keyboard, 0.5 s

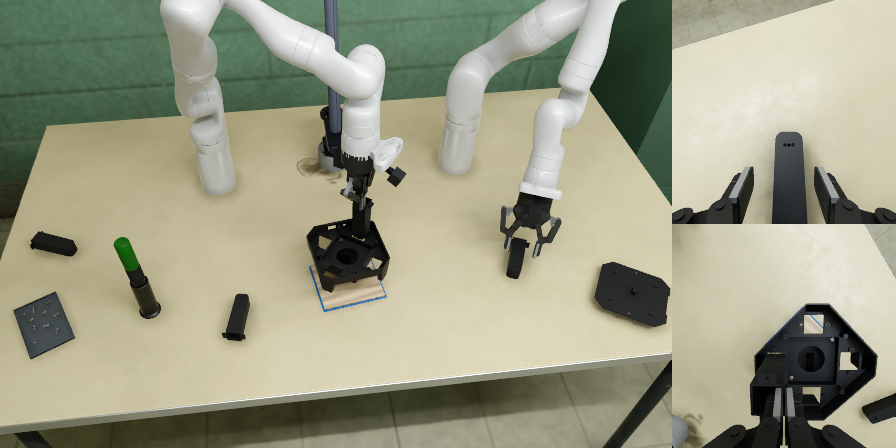R 44 890 906, 1 100 0, -49 0 -87, 2. L 432 1061 919, -16 86 -48, -95 0 32, 55. Camera 1121, 0 73 68, 100 1 0

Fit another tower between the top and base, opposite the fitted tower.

R> f4 x1 L> a7 f26 s11
